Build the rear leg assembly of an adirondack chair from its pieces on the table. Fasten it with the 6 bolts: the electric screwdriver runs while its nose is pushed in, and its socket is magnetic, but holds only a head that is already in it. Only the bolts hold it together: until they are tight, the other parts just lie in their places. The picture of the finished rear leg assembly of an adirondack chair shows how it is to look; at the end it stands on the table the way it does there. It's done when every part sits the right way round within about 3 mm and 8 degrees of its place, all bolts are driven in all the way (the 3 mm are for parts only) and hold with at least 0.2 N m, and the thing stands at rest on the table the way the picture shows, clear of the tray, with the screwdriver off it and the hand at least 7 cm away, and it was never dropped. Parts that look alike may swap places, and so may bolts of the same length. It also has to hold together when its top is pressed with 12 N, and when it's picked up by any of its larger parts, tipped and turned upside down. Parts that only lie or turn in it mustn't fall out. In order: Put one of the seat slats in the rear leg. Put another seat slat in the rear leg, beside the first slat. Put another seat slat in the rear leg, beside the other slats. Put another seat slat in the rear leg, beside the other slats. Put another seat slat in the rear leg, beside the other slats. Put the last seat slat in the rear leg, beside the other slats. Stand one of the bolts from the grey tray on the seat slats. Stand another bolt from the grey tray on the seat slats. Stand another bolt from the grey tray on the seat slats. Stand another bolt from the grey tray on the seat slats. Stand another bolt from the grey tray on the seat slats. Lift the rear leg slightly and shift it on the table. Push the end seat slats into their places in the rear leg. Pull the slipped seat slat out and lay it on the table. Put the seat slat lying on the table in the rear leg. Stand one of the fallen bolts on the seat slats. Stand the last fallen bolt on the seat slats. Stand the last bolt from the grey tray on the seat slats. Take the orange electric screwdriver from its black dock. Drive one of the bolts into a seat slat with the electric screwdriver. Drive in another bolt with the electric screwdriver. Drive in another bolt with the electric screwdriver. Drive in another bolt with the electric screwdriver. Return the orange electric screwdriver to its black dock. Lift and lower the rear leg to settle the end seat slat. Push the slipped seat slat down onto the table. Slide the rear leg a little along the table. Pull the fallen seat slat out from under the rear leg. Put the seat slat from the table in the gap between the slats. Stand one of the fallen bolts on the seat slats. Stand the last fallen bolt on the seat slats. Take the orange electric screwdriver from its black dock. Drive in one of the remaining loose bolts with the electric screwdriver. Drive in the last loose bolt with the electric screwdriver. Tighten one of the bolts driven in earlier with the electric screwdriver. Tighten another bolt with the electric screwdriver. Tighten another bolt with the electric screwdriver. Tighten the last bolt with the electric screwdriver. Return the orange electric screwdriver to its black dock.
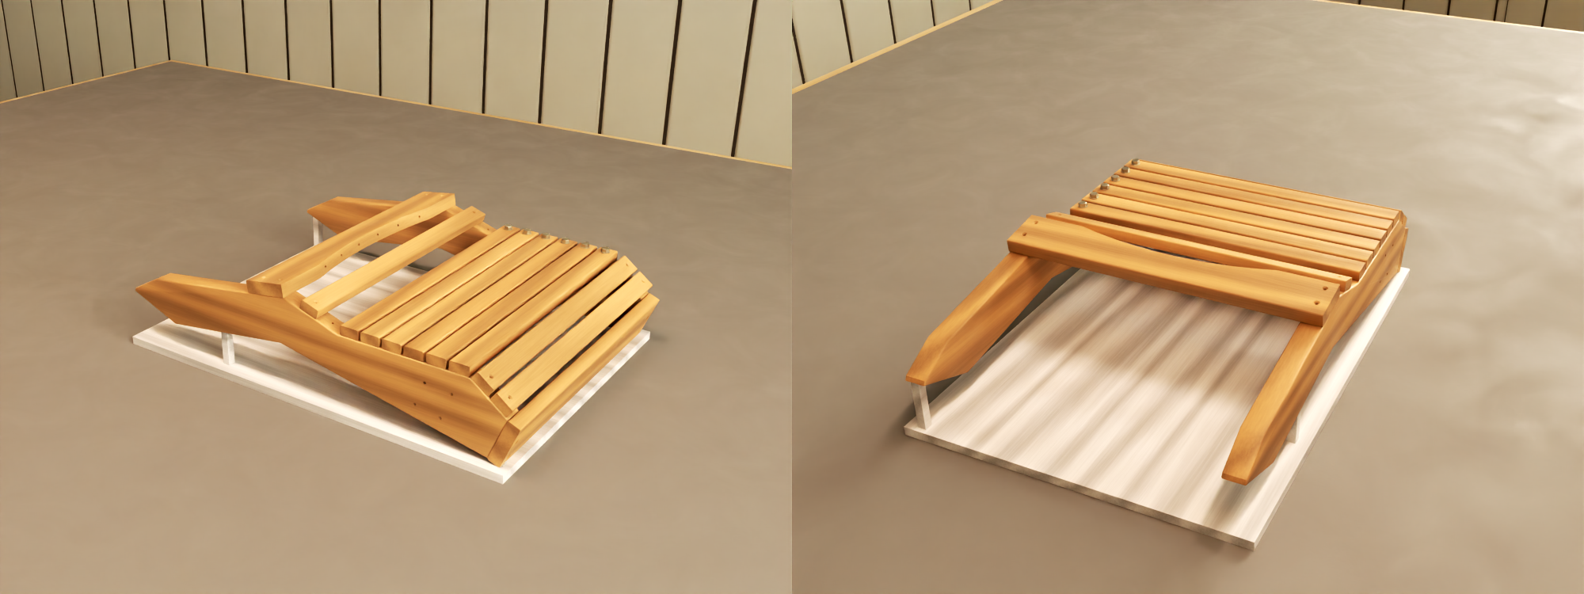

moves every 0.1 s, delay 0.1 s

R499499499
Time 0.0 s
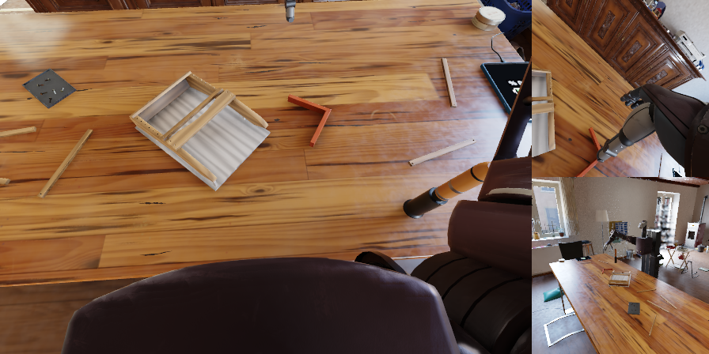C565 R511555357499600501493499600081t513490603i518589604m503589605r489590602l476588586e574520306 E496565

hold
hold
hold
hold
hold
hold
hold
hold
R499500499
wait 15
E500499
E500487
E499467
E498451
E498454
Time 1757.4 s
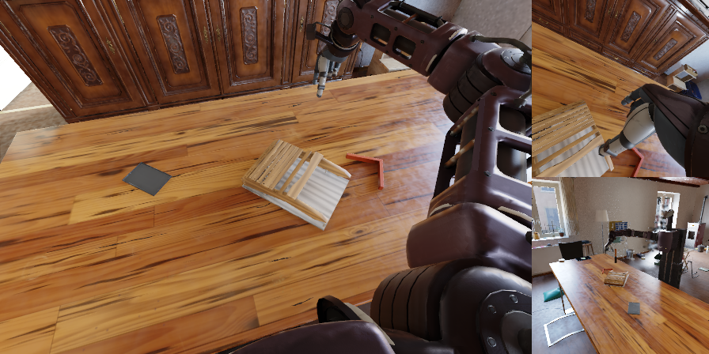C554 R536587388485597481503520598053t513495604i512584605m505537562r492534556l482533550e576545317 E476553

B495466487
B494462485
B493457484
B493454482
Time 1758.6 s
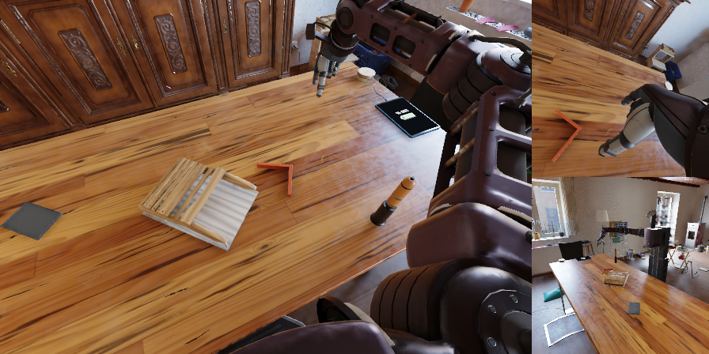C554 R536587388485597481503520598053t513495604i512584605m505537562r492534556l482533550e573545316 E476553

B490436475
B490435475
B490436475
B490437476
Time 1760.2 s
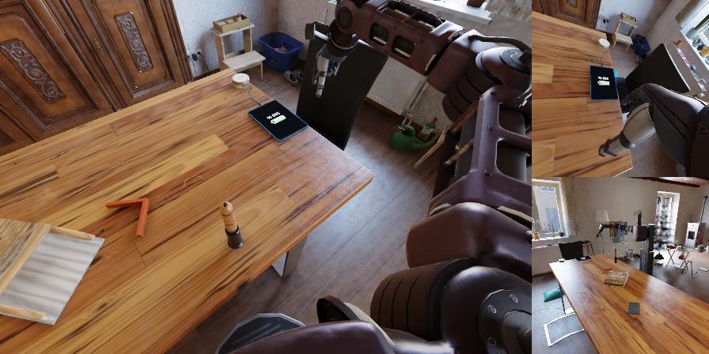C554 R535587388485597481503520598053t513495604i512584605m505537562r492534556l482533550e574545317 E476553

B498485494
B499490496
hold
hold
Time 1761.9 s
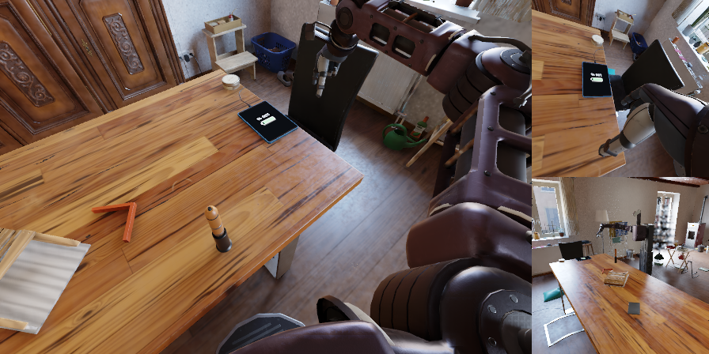C554 R536587388485597481503520598053t513495604i512584605m505537562r492534556l482533550e577545317 E476553

Rt500496499i504504499m498521536r499504529l501499519
Rt500496499i504504499m498541539r498532545l497518538
Rt500496499m499549525r496555537l493547535
Ri502502500m500534509r498551518l492551519
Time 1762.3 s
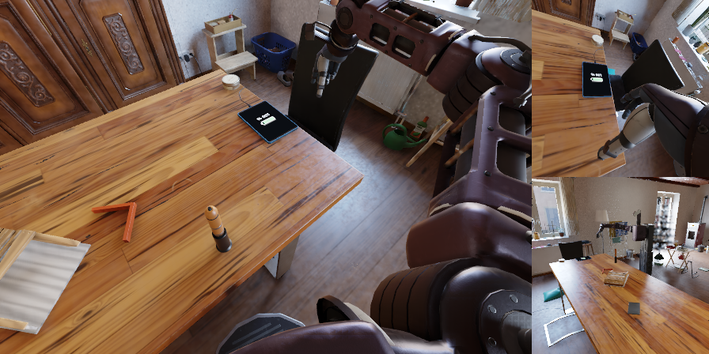C554 R536587388485597481503520598072t512491603i516588604m503563602r489546594l482537580e577545317 E476553

Rm500518500r501526503l494539499
Rr501511498l500515495
Rl501507496
hold
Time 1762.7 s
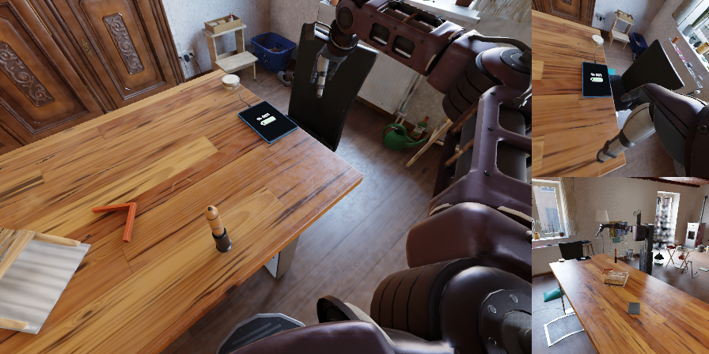C554 R536587388485597481503520598081t512489603i518589604m503589605r489587603l476583588e577545317 E476553

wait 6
R500500499
R502502499500501498500
R506506499500504496500
R510511499501506494500
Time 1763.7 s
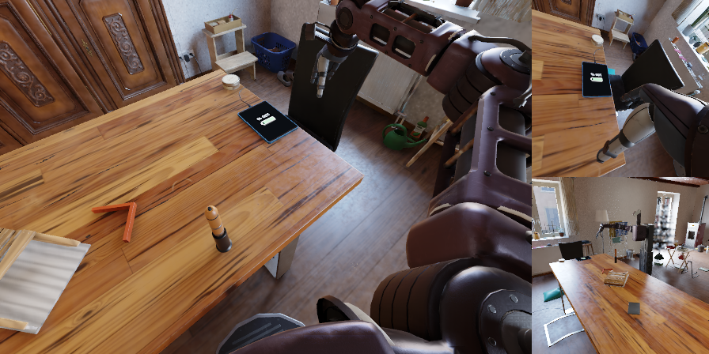C554 R536587388485597481503520598081t512489603i518589604m503590605r489590602l477585587e577545317 E476553

R515516499501508492500
R519519500502510489500
R523521500504512487500
R527524500506513485500
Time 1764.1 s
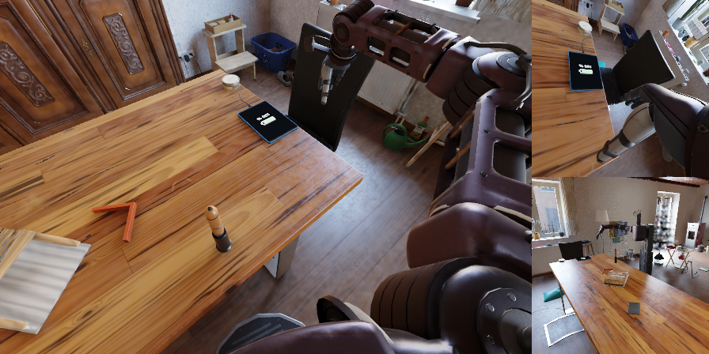C554 R542593388494598483515518597081t512489603i518589604m503590605r489590602l477585587e577546317 E476553

R530524500508514484500
R533524500510515482500
R534522500513514481500
R533520500517513481500
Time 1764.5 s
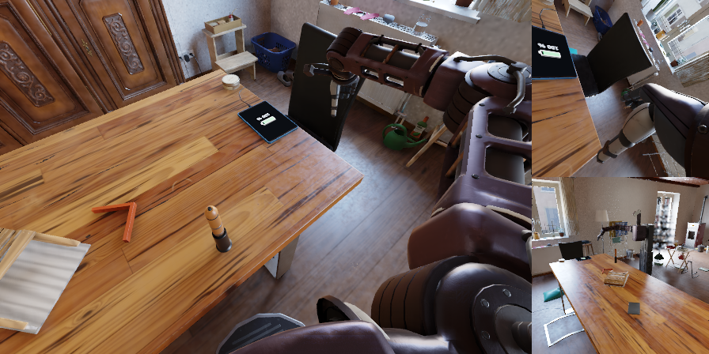C554 R554603389512599492536503593081t512489603i518589604m503590605r489590602l477585587e578549316 E476553

R531517500520510482500
R526513500524506483500
R519507502526501484500e505510496
R508501506527494484500
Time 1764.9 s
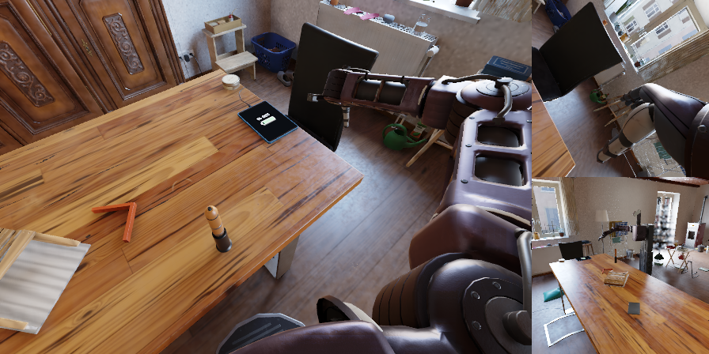C554 R567610390536592514545470584081t512489603i518589604m503590605r489590602l477585587e581554314 E476553

R493495510525485483500
R478490513523477481500
R464486514520471479500
R452485512519467477500
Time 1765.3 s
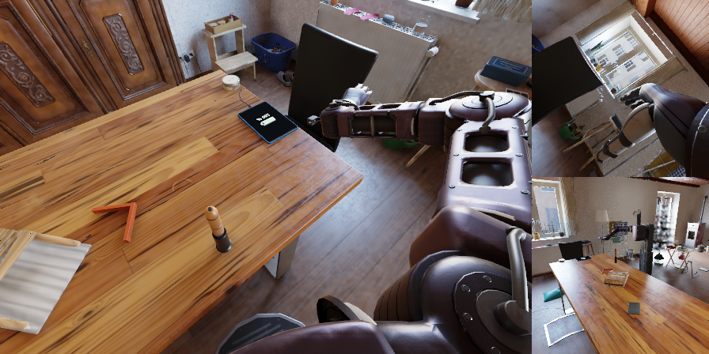C554 R566609395549572550521435573081t512489603i518589604m503590605r489590602l477585587e581558314 E476553

R442487505517465475500
R436491497517464475500
R432496487517463475500
R430501478516462476500
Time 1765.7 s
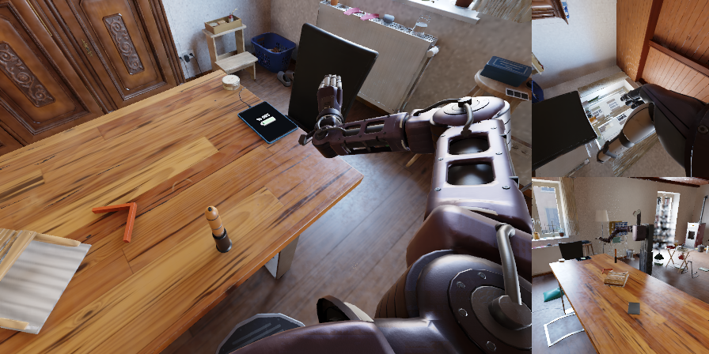C554 R546604399536542583468421553081t512489603i518589604m503590605r489590602l477585587e578561315 E476553

R430507468515462477500
R432512459515462477500
R436517451515462478500e495511501
R442521444515462479500
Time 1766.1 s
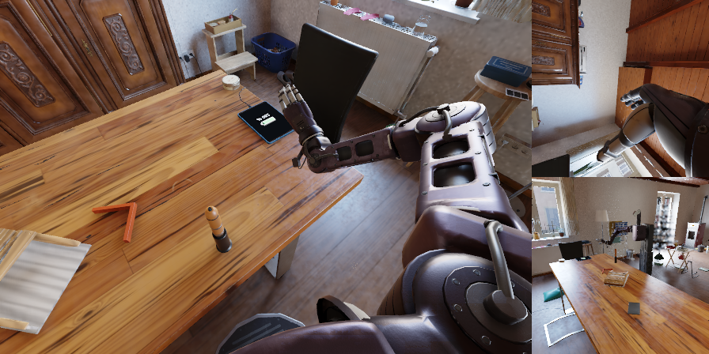C554 R519605389498517599428431510081t512489603i518589604m503590605r489590602l477585587e575565317 E476553

R449525440515463480500
R457527437515465482500e494509501
R465529435514466483500
R473530434513468484500e496509500
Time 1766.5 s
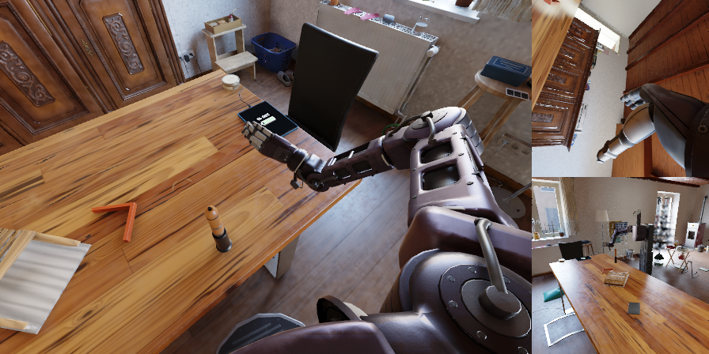C554 R497613366454504589420455460081t512489603i518589604m503590605r489590602l477585587e573568317 E476553

R480529436513469486500
R486529438513471488500e495509500
R492527444512473489500
R497526448512475490500e497507499
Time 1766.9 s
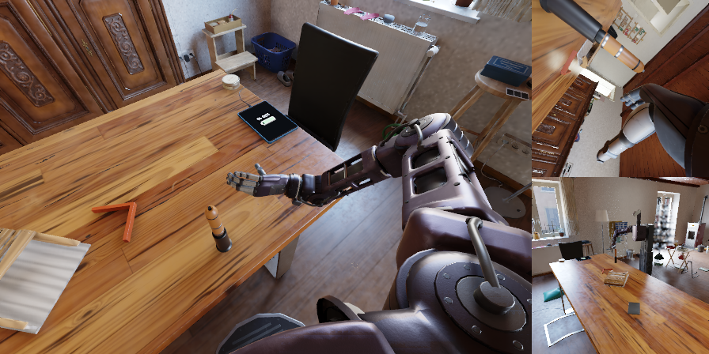C554 R488624341423502563438479425081t512489603i518589604m503590605r489590602l477585587e571571318 E476553

R500523453511477492500
R502520459509480494500e497506500
R503518465508483494500
R504515471507485495500e498504499
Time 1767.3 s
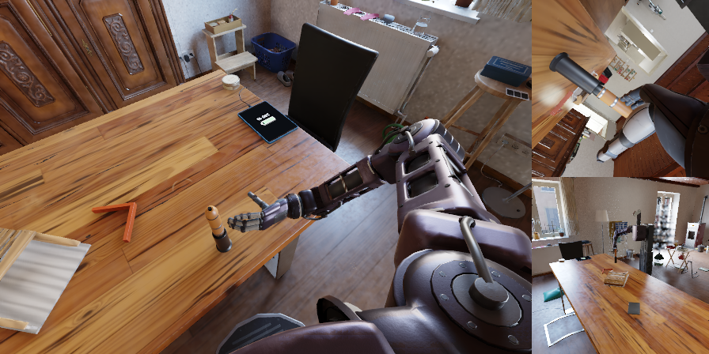C554 R487634321407505537463496407081t512489603i518589604m503590605r489590602l477585587e569574318 E476553

R504511477506488497500
R504509482504491498500
R503507487503494498500
hold
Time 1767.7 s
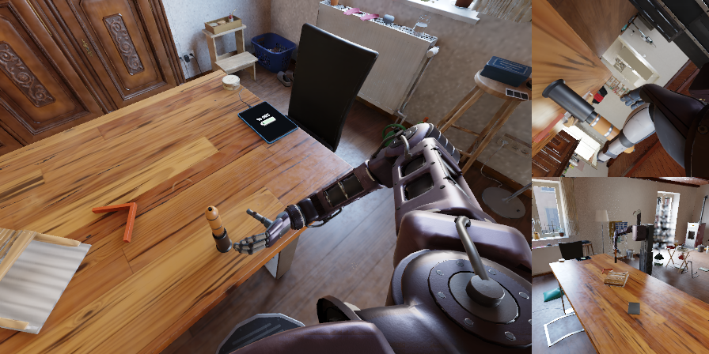C554 R489639311403507522478505402081t512489603i518589604m503590605r489590602l477585587e568576317 E476553

hold
R499500499
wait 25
Rt500508501i500496501m500495500r500495500l500497501
R498499500
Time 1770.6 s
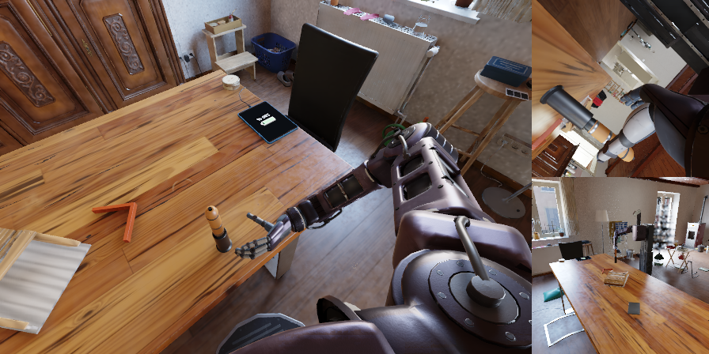C554 R489640310402508519481506402081t512489603i518589604m503590605r489590602l477585587e568576317 E476553

R495500500i500494501m500494500r500495500
R486499502t500504501i500498501m500499501r500496500
R477499505t500511502i500493501m500496501
R470499508t500500501i500498500m500498500
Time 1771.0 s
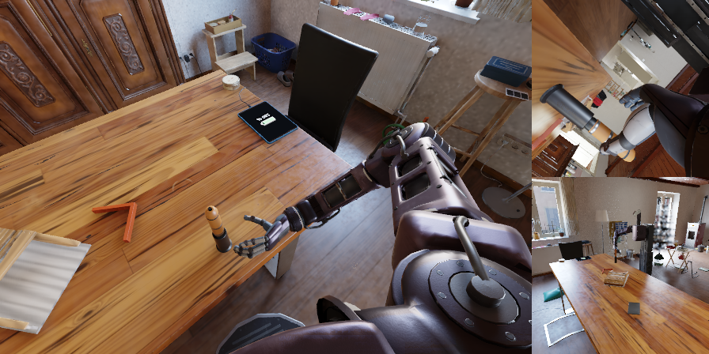C554 R487640310402508519481506402074t513497604i518583606m503584605r489584602l477580590e567576318 E476553

R468501508t500498499i500499499
R468501508
R468500507t500497499
R470500507
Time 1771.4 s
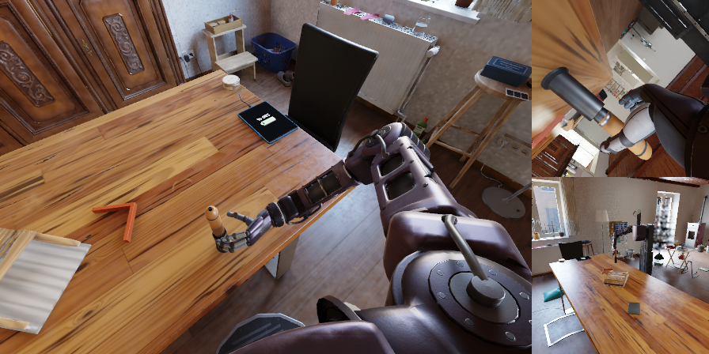C554 R475640313402508519481506402071t512498605i518581605m503582605r489582602l477580590e558578320 E476553

R472499506
R477499505
R482499503
R488499502
